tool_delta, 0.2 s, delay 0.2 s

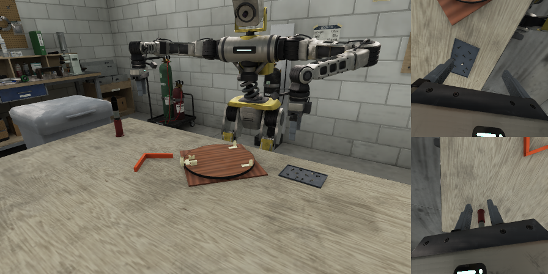R -323 236 1210, 0 100 -1, -16 -1 -99, 35. L 324 333 858, 0 100 0, 47 0 88, 110. Base. Camera 481, -1 37 93, 100 4 0

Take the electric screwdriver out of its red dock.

R512526500500500494500 L481515500500500495500 B500500465
